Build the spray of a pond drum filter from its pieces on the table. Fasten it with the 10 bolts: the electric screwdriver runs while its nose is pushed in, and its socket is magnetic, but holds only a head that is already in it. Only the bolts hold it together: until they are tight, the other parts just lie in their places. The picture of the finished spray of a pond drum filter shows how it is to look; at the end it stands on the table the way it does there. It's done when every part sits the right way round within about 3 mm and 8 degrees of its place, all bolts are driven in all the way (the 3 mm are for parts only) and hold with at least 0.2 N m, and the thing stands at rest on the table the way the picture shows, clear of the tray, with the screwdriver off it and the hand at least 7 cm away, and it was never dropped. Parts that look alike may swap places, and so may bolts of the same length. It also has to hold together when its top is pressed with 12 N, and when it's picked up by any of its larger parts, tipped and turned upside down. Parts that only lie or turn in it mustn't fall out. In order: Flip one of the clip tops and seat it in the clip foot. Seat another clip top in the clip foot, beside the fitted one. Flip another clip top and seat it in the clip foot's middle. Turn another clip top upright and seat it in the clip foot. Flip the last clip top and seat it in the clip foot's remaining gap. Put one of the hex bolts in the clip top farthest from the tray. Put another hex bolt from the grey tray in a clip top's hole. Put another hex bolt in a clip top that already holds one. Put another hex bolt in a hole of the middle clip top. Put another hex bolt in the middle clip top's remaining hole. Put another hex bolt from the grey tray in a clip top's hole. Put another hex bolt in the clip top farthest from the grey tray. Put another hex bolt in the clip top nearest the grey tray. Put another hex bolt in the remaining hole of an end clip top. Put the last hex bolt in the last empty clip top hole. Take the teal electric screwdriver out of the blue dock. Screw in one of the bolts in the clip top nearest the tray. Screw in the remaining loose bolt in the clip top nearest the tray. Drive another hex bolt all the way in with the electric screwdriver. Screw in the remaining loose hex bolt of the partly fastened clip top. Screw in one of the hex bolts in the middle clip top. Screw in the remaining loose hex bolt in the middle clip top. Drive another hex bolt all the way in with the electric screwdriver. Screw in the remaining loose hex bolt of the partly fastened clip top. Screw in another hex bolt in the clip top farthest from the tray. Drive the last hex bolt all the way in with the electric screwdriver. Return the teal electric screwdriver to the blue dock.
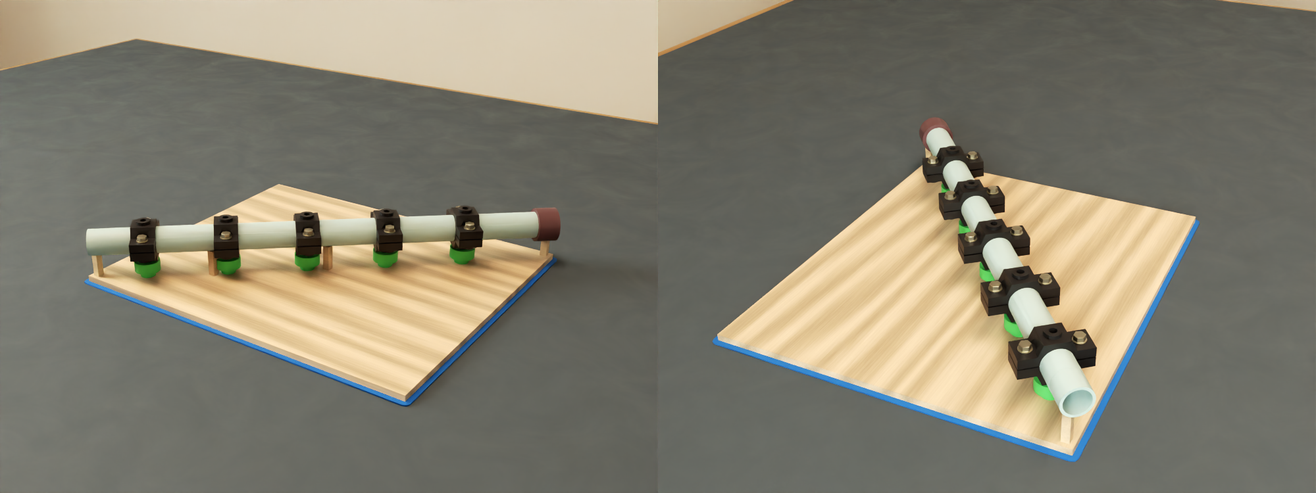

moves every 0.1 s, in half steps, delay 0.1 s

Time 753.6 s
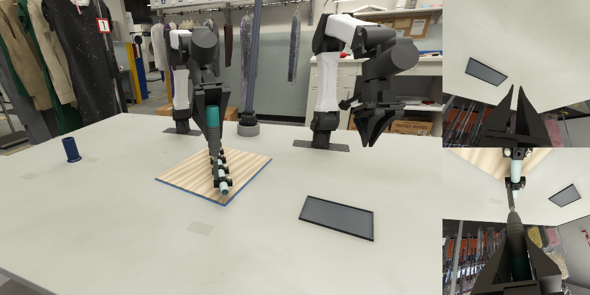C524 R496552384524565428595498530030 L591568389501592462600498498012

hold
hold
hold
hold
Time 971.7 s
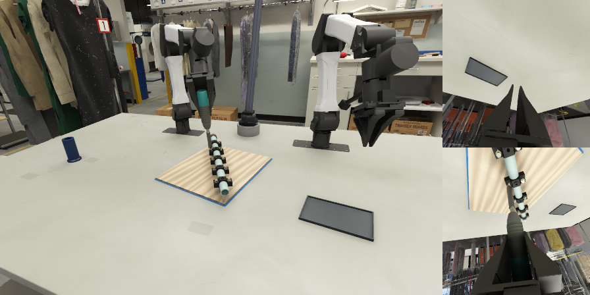C524 R488551430512572431599488505030 L592568389501592462600498498012

R506474484
R506474484
R507476486
hold
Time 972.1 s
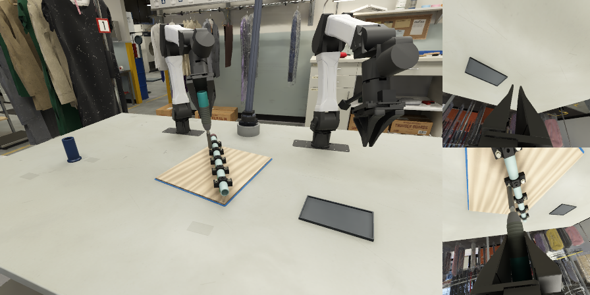C524 R488552430512572431599488505030 L592568389501592462600498498012

hold
hold
hold
hold
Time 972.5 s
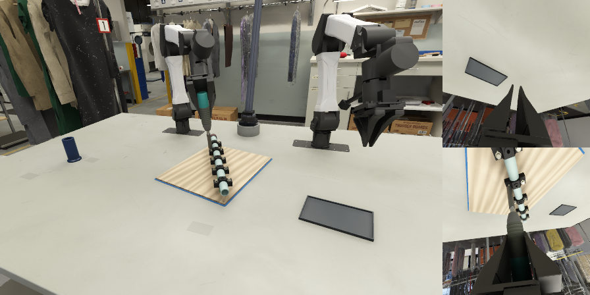C524 R488553430512572431599488505030 L592568389501592462600498498012

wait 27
R507470486
R510470489483502497500
R512468492480502500500
R512468492480502500500
R512470492480502500500
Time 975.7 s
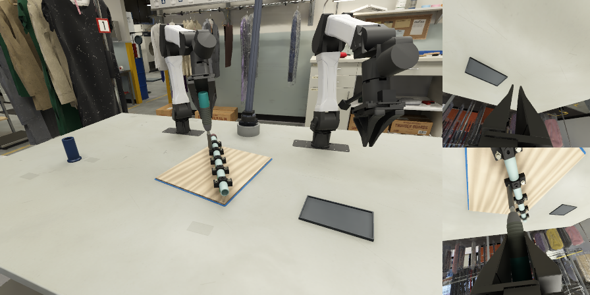C524 R489553431511570430599490505030 L592568389501592462600498498012

R511470490480502500500
R511470490482502500500
R510470489484502499500
R507470488484502499500
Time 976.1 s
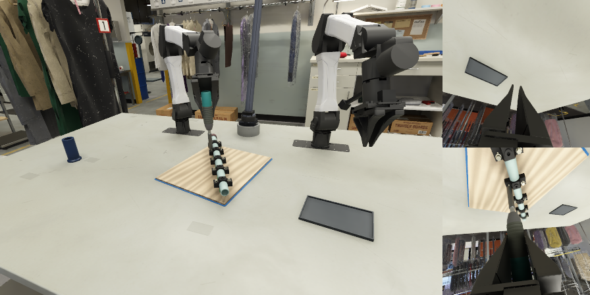C524 R490553432508568427600494505030 L592568389501592462600498498012

hold
R505470487
hold
hold
hold
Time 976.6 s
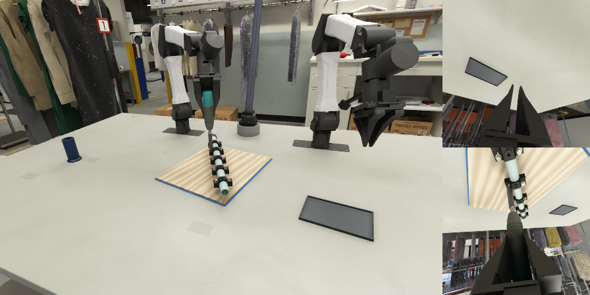C524 R491553432507567426600495505030 L592568389501592462600498498012

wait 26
R504476489489502494500
R502484495492502497500
R501498502498500501500
R493514510506498504500
R488534521515498508500
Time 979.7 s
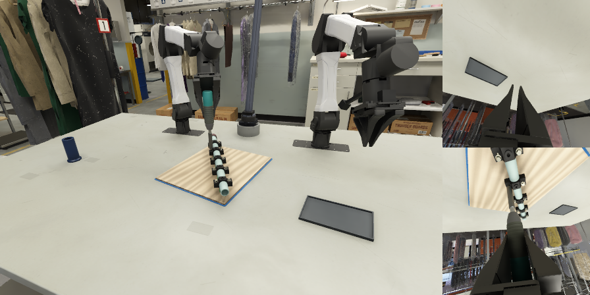C524 R491553433507568427600495505030 L592568389501592462600498498012

R486554535521496512500
R477572546530496517500
R469586556536496521500
R468592564541496523500
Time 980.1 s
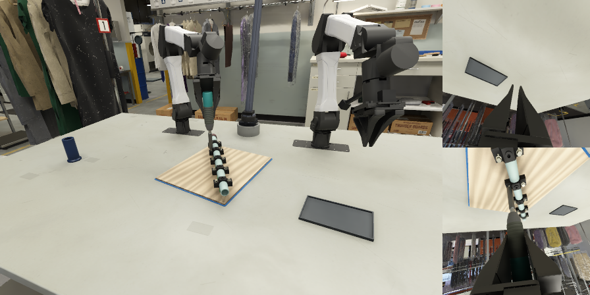C524 R491554433507568427600495506030 L591568389501592462600498498012

R463596568543496526500
R463598572546496527500
R458604575549496528500
R456606580551496529500
